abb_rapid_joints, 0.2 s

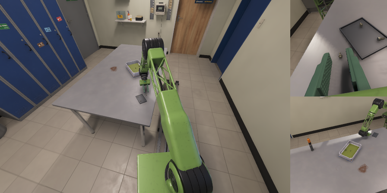R joints -9 61 84 3 95 2, 769 124 29, -86 -8 -50, -9 100 0, 29. Torso joints 583. Base. Head -4 46. Camera 20 189 745, 69 -5 -72, -7 -100 0
MoveAbsJ [-8.9,60.9,84.1,2.8,95.1,2.4], vmax, fine, tool0;
g_MoveTo 29.5;
Set_torso [582.6];
Set_base [0.0,0.0,0.0];
Set_head [-4.0,46.0];

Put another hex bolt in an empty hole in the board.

MoveAbsJ [-9.9,62.0,82.7,-0.2,98.7,0.6], vmax, fine, tool0;
g_MoveTo 28.9;
Set_base [0.1,0.0,0.0];
